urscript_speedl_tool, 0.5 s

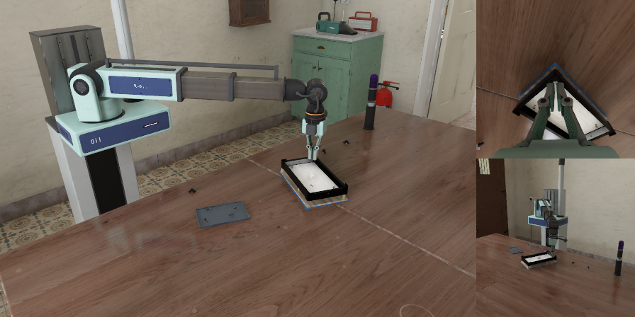R 231 595 1203, 0 100 0, 89 0 -45, 4. Base. Camera 658, -2 44 90, 100 5 0

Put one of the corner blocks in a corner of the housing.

speedl(in_tool([0.000, 0.000, 0.000, 0.00, 0.00, 0.00]), a=5)
rq_move(236)
set_base([0.000, 0.000, 0.000])
